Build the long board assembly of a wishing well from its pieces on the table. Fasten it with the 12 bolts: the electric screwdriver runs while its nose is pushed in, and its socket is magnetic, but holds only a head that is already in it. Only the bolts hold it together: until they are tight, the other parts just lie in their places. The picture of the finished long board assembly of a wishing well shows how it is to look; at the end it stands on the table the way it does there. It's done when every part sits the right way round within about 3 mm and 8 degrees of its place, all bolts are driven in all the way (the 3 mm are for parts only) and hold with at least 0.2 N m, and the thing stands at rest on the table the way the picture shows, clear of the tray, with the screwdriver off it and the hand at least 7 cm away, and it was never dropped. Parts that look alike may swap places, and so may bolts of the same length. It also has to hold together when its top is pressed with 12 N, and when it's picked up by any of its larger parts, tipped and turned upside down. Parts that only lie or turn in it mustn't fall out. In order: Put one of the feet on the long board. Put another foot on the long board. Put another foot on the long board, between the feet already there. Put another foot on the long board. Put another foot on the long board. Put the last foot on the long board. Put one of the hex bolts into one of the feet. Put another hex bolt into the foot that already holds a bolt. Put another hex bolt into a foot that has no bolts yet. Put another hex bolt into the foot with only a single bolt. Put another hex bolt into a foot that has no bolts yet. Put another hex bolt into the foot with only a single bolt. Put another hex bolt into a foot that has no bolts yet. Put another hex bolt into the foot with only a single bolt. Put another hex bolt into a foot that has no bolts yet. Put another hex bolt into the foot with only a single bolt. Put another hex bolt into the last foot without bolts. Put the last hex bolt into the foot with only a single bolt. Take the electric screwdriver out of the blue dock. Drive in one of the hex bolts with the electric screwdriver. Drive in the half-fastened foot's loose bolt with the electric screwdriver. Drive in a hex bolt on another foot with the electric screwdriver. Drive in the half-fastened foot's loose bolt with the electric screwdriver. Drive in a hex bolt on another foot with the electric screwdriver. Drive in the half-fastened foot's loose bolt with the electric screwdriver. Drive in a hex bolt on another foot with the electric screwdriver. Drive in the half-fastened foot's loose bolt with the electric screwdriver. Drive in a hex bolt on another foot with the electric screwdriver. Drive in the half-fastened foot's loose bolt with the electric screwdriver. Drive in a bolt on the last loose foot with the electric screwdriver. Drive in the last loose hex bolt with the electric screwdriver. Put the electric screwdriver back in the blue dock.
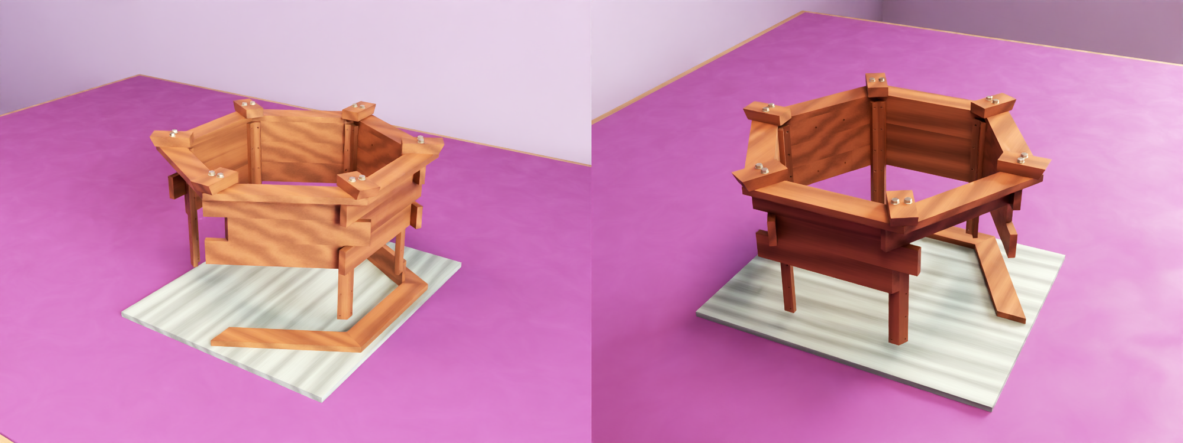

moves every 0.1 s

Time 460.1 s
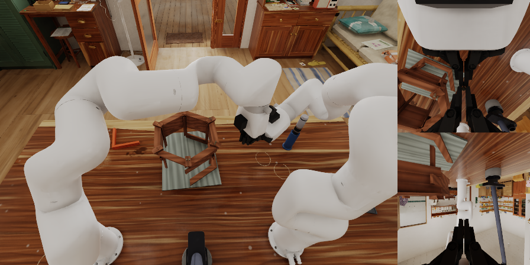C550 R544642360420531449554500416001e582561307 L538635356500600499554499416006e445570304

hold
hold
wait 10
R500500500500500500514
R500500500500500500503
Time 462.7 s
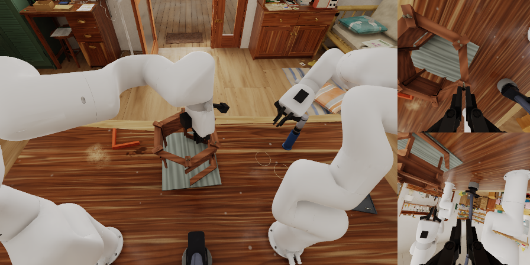C550 R575633375435544438575525439008e590568323 L495628351501600500554499416006e415559281

R545495511513485502500 L441505504
R547498508513485503500 L441507505
R547498506513485503500 L443512505e475506479
R547500503513485502500 L446517506
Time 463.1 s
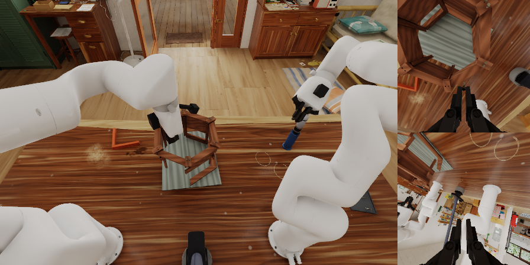C550 R593631379446554435584538461008e594572328 L471631353500600500553499416006e404560270

R549502500514485502500 L452524506
R548505496513485502500 L468529504
R546508493513485502500 L479530503
R544509489514485502500 L490522502
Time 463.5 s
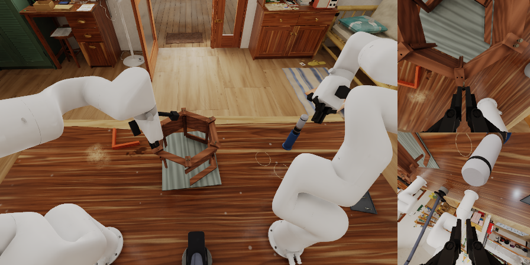C550 R613633378457564436588546487008e598573328 L456643354500600499554499416006e400562266

R544510485514485502500 L497511502
R541511482513485502500 L501504500
R539513480514485501500 L501502499
R539515477514486501500
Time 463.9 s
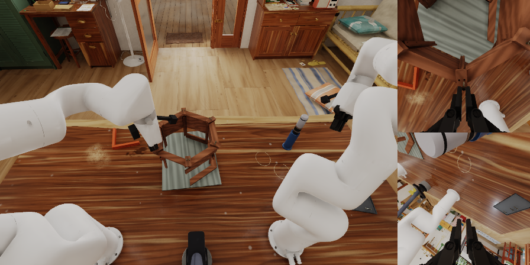C550 R630637371467575442586549514008e598569321 L455646355500600499554499416006e400562266

R536517475514486502500
R533519473514485502500
R533519471514485502500 L500500500
R531520471514485502500
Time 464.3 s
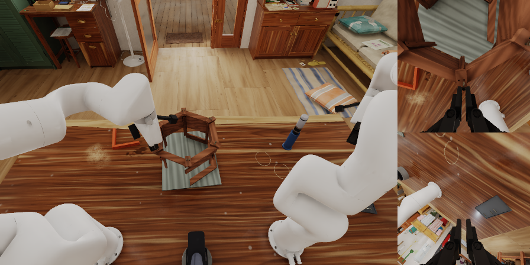C550 R645645360475584452579547541008e596565312 L455645355500600499554499416006e400562266

R528521471514486502500
R527522469515486501500
R524525469514486501500
R523526468514486502500
